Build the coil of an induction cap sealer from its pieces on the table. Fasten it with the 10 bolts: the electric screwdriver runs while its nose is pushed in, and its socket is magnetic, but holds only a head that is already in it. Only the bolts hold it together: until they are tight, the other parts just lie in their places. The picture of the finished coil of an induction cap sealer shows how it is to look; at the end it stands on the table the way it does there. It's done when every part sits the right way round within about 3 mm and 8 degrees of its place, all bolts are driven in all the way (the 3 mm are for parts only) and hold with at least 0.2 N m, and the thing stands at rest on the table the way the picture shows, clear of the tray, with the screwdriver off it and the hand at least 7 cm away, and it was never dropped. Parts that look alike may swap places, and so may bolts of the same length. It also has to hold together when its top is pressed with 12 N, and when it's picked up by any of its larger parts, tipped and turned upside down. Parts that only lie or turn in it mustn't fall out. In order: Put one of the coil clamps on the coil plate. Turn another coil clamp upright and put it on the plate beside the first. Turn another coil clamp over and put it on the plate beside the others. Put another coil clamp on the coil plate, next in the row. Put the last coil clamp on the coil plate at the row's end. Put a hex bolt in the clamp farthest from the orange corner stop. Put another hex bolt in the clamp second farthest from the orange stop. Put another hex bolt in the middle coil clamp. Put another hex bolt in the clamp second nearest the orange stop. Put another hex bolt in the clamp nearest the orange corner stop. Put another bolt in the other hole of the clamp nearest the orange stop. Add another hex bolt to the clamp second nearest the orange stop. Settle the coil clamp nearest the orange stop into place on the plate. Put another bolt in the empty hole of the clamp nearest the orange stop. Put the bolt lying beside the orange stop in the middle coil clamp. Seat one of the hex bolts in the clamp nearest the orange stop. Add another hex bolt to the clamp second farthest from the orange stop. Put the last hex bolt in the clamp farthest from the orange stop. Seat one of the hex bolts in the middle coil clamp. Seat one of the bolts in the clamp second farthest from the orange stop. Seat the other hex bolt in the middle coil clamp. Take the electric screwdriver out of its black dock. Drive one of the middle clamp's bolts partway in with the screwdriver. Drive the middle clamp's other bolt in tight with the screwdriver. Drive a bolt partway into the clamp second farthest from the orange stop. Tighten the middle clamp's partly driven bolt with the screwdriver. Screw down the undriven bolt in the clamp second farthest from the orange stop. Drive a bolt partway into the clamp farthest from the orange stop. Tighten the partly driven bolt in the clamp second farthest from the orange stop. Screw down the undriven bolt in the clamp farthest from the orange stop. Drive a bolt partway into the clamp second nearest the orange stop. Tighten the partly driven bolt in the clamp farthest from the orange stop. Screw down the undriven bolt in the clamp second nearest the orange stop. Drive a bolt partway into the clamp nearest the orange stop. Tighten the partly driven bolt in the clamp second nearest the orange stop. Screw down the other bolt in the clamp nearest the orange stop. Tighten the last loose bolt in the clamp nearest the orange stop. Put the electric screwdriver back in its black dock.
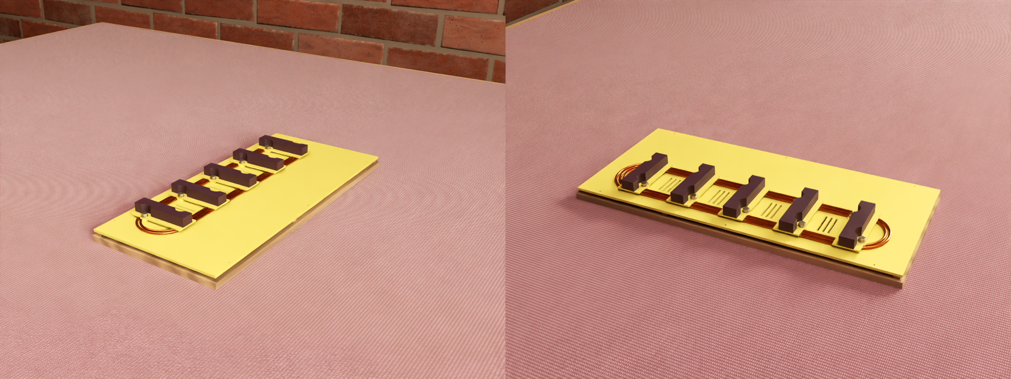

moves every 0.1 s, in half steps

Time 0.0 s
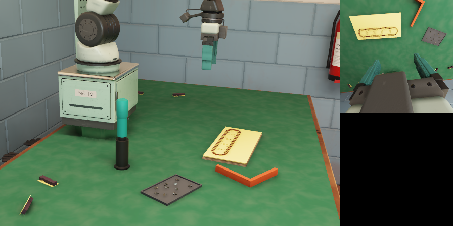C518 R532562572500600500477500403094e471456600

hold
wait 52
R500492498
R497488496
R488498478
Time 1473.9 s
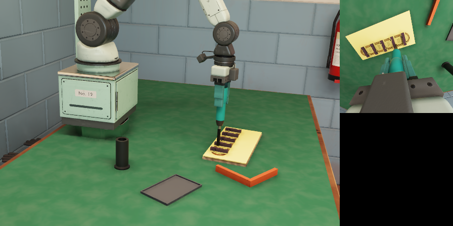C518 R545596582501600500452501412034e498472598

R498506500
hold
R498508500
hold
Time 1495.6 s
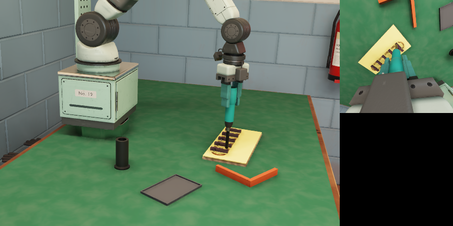C518 R551592569501600499421500439034e500475595

hold
hold
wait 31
R500498502
R497498507
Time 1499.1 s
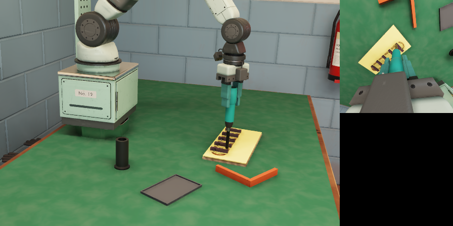C518 R550592569501600499421500439034e500475595

R494498511
R492498514
R494498511
hold
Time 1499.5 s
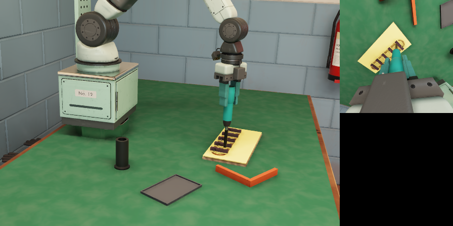C518 R549592571501600499421500439034e499473597

hold
R500498500
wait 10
R502500498502500502500
R502502498
R502504500
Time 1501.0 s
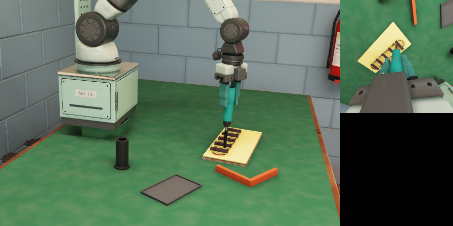C518 R549592571500600500421500439034e500474596

R500504500
R500504500
hold
hold
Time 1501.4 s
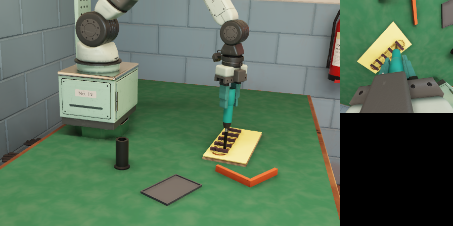C518 R549594571500600500421500439034e500475596

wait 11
R502498502498500502500
hold
hold
hold
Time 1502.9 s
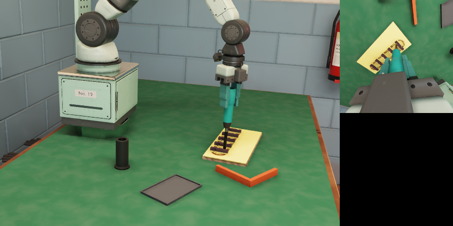C518 R550594571499600499421499439034e501475597

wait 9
R500500500
hold
R500502500
hold
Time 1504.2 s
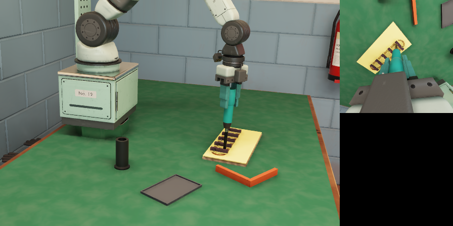C518 R550594571499600499421499439034e501475597

R500500500
hold
R500500500
hold
R500500500
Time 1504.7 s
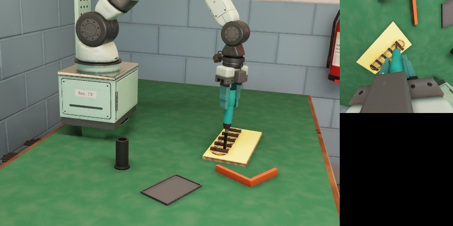C518 R550594571499600500421499439034e501475596

R500500500
hold
hold
hold
